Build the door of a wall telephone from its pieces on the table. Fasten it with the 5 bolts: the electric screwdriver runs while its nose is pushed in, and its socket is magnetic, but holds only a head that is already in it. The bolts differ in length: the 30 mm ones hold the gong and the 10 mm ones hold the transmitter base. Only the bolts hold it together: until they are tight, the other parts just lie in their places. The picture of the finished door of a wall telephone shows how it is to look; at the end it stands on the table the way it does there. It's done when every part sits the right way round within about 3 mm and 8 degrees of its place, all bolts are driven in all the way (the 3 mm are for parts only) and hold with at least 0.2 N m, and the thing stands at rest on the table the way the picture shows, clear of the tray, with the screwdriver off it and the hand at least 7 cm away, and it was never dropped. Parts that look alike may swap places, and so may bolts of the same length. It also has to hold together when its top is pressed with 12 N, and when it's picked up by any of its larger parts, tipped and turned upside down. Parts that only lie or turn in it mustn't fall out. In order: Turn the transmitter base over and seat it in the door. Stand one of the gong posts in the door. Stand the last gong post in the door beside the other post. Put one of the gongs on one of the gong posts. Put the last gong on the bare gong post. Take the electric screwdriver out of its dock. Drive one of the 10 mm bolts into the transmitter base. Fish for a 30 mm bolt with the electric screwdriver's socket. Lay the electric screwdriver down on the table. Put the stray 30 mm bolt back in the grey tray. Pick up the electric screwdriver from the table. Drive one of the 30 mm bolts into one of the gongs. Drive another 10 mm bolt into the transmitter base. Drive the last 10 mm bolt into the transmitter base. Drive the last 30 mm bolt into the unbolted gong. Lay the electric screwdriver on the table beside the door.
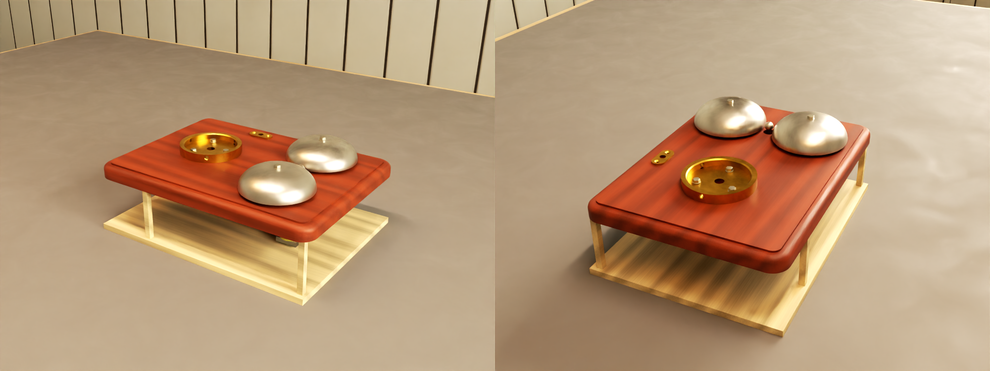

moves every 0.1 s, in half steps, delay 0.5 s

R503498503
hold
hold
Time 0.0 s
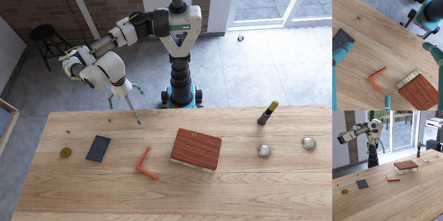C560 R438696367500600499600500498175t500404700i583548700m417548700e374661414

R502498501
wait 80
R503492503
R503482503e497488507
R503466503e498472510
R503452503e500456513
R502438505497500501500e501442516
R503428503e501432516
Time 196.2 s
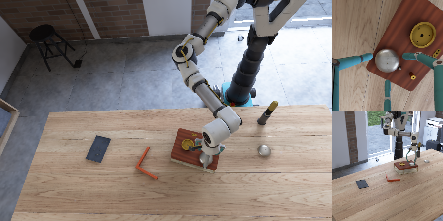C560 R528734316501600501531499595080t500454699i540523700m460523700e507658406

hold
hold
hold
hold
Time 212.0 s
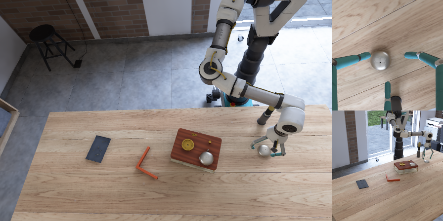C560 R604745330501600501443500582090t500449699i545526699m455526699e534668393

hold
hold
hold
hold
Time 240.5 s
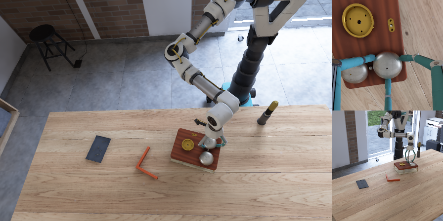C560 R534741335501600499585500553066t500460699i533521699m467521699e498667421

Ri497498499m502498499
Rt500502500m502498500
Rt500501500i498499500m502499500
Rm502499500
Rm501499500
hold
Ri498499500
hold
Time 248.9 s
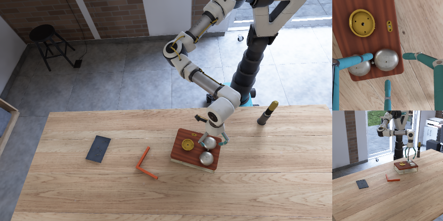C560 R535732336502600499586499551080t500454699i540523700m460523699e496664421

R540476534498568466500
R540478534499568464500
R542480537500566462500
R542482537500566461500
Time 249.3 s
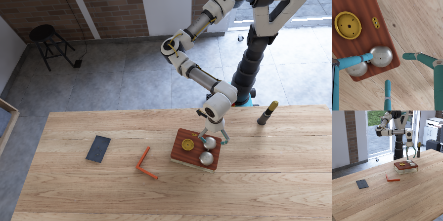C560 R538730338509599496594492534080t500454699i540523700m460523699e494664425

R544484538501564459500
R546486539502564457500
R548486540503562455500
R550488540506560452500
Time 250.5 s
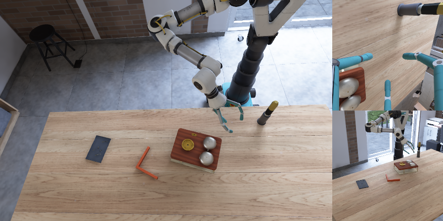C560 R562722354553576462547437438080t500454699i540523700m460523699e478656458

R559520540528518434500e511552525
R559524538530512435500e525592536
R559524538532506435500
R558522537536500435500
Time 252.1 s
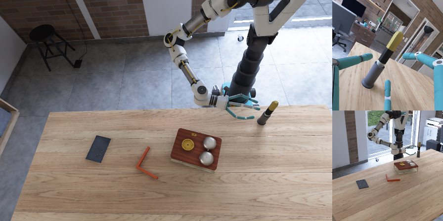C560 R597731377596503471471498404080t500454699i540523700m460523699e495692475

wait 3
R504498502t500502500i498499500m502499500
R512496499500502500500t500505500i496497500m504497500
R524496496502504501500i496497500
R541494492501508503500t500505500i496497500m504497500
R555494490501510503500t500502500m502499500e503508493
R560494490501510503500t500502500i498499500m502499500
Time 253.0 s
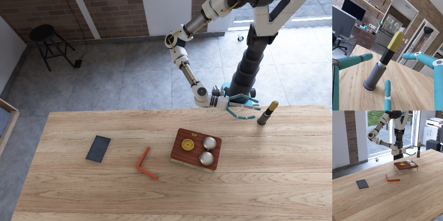C560 R598731377596502471471500404080t500454699i540523700m460523699e496693475

R555496490t500502500i498499500m502499500
R546498490i498499500m502499500
R540496490t500502500i498499500m502499500
R530498492t500502500i498499500m502499500
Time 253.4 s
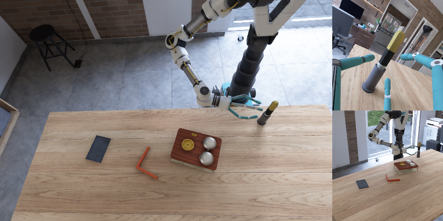C560 R600731376595502470470501405070t500459699i536521700m464520699e497694475

R524498496i498499500m502499500
R514498498t500502500i498499500m502499500
R509498500t500501500i499500500m500499500
hold
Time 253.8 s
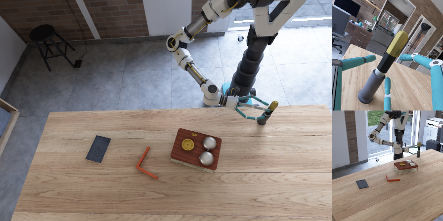C560 R610731374594503466466501406064t500462699i533519700m467519699e498696472

hold
hold
hold
hold
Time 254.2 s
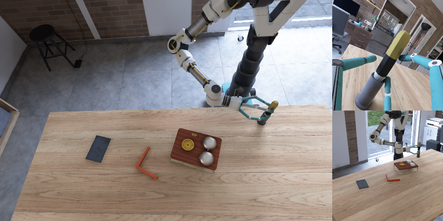C560 R613731372594503466466501406060t500464700i531518700m469518699e500698470

hold
Rt500501500i499499500m500499500
R501498503500502500500m501499500
R503500503501504498500t500505499i493496499m506496499
Rt500506499i492496499m508495499
R503498503500504500500t500506499i493496498
R502498501t500505500i494496499m506496499
Rt500505500i495497499m506496499
Rt500504500m506496499
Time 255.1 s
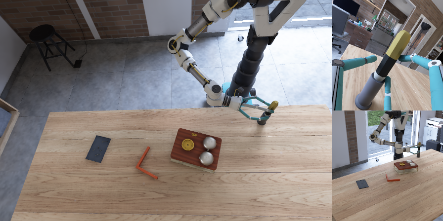C560 R613731372594503465465501406058t500465700i531518700m469518699e500698470

Rt500505500i496498500m506495499
Rt500505499m506495499
Ri496497500
Rt500506499i496497499m506495499
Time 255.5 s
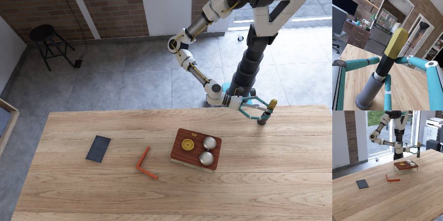C560 R613731372593503463463501407042t500472698i522513698m476515699e500698472

hold
Ri497497499
Rt500505499
hold
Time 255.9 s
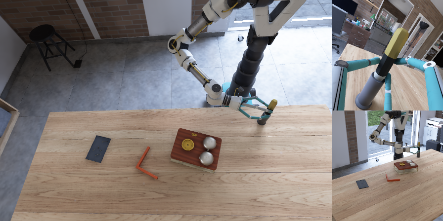C560 R613731372593503463463501407036t500475699i519512698m478514699e500698472

hold
Rt500508498i494494498m509493497
Rt500518495i482487493m520486493
Rt500529490i469480485m533478485
Rt500532488i467478483m531477484
Rt500535487i470477484m525477486
Ri474476486m518476489
R501498503t500533488i475474486
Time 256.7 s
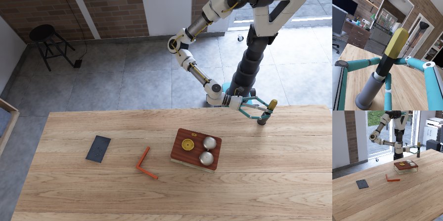C560 R613731372593503463463501407035t500475699i518511699m480514699e500698472

Ri476473486m517475489
Ri477473486m517474489
hold
Ri478473486m516474490
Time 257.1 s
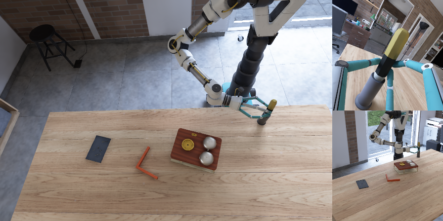C560 R613731372593503463463501407022t500476698i510511696m492512696e500698471

R503496503m515474490
R503494503i478472486m514474490
R503486503i479472486m513474490
R503476503
R503462503i480472486m512473490
R504446502i481472487m512474491
R502434501i482472487m512475491
R503422499t500536487i484472488m512476492
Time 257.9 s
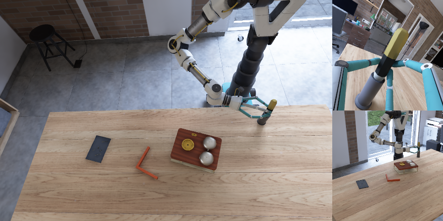C560 R613731372593503463463501407022t500476699i510510697m492511696e500698471

R504418502501500498500i485471488m511476492e464454483
R505418502i486471488
R505426502m510476492
R504440502i487471488
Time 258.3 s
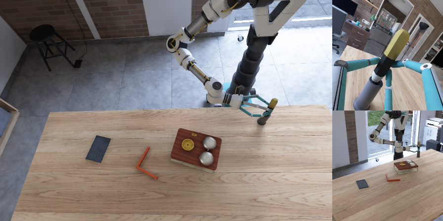C560 R613726372593503463463501407022t500474699i509509696m490508696e498695471

R504456500i473482485m528481484
Rm529482484
Ri476481486
Rt500534488i480476487m525479486
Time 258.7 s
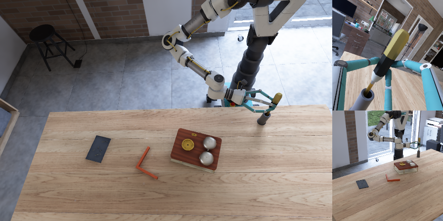C560 R613716372593503463463501407022t500474699i509508696m490508697e492688468

Ri483475488
Rm524477485
Rm523477486
Ri483475488
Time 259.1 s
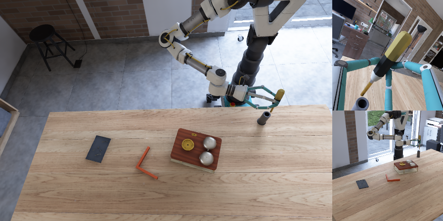C560 R614707372593503463463501407021t500474699i506510695m491509696e489683466

hold
Ri484474488
Ri484474489
Rm522477487
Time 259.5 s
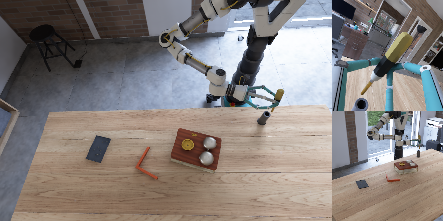C560 R614706372593503463463502407019t500475698i503510694m493510696e489683466

Ri484474489
Ri484474488m521477487
hold
Ri484474488m520478487
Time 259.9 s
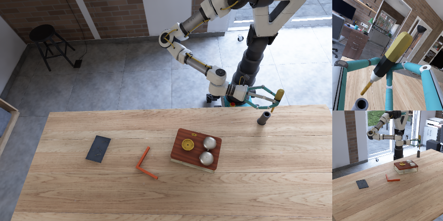C560 R614706372593503463463502407019t500475699i503510694m493509696e489683466

hold
Ri485474489m519477488
Ri485473489
Ri486473489
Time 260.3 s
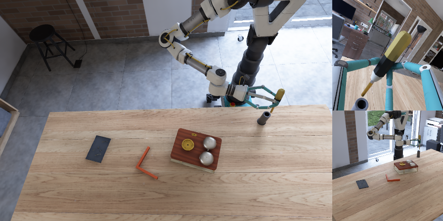C560 R614706372593503463463502407019t500475699i504510695m494509696e489683466

hold
Rt500535487m518477488
hold
Ri486473489
Ri487473489m517477489
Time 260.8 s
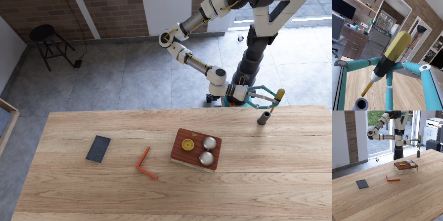C560 R614706372593503463463501407018t500474699i504509695m494509696e489683466

hold
Rt500536487
Rm516478489
Ri487473489
Ri488473490m515477490
hold
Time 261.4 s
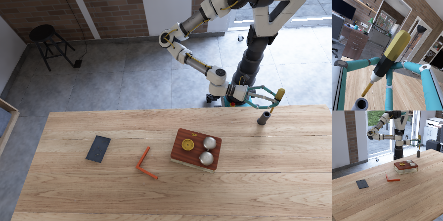C560 R614706372593503463463501407018t500474699i505509695m494508695e489683466

hold
Rm514477490
Ri489473490
hold
Ri489472490
Rm513477490
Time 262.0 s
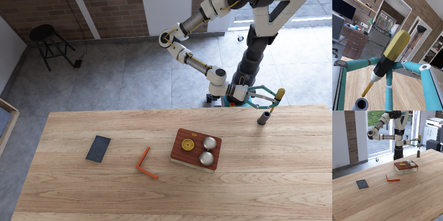C560 R614706372593503463463501407018t500474699i505508695m494508696e489683466

Ri490472490
hold
hold
Rm512477490
Rm512477491
Ri491472491
Rm511476491
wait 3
Ri491473491
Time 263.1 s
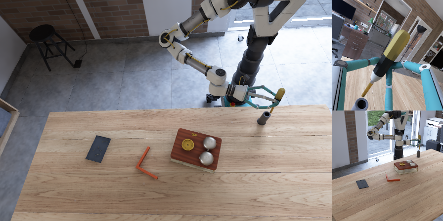C560 R614706372593503463463501407018t500473699i505508695m494508696e489683466

Rm510476491
hold
R504492502m510475491
R504486502t500538486
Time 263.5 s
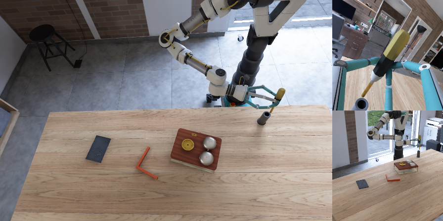C560 R614706372593503463463501407018t500473699i506508695m494507696e489683466

R504482502
R503480503i492474491
R503480503m510475491
R501482503
R502486501
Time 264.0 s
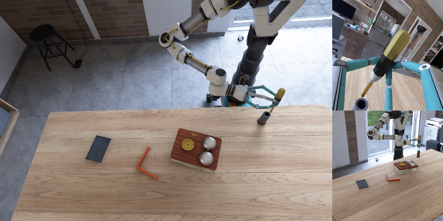C560 R614706372593503463463502407018t500473699i505508695m493507696e489683466

hold
hold
hold
hold
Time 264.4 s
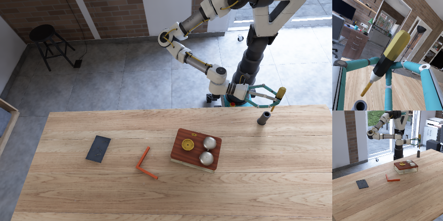C560 R614704372593503463463501407018t500473699i505508695m493507696e488682466

hold
B500499500
B500494500
B501488500
B501480500
R493498501500500500500 B501473500
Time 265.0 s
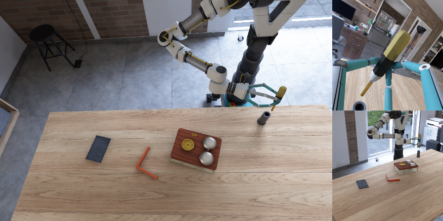C560 R614702372593503463463501407018t500473699i505508695m493507696e487681465

R492498503 B501467500
B502462500
R497498503 B502457500
B502453500
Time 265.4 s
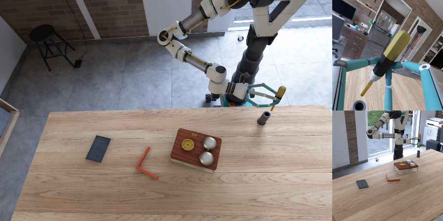C560 R612702372593503463463501407018t500473699i505508695m493507696e485681466

B502448500
Ri493474492 B503444501
B503439501
B503435500
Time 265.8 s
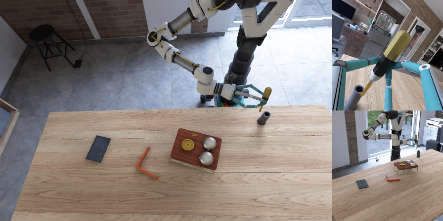C560 R595702372593503463463501407018t500473699i505508695m493507696e471681466

B503431500
B503430500
B503430500
B503430500
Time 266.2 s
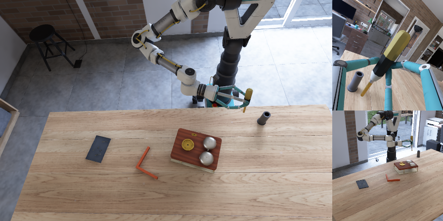C560 R574702371593503463463501407018t500473699i505508695m493507696e450681465

B503430500
B503430500
B503431500
B503432500
